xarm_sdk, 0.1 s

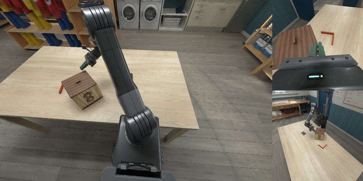R 479 465 220, -43 73 -52, 87 50 -1, 6. Base. Camera -95 7 743, 59 4 -81, 7 -100 0
arm.set_servo_cartesian([479.1, 465.0, 220.3, -178.6, -58.4, 118.8])
arm.set_gripper_position(46)
base.move(0.0, 0.0, 0.0)

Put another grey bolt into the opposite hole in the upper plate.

arm.set_servo_cartesian([479.1, 463.9, 218.2, -179.8, -58.6, 119.8])
arm.set_gripper_position(0)
base.move(0.0, -0.1, 0.0)
